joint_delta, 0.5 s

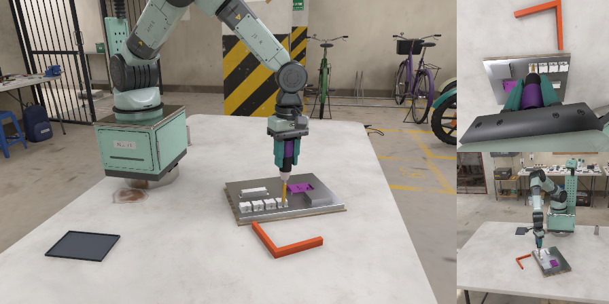R joints 34 46 30 100 -32 43 -112, 489 -142 929, -1 0 -100, -83 -55 0, 33. Camera 550 -932 1271, -25 89 -37, 97 26 -2

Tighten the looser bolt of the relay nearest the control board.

R480482482517523489578468
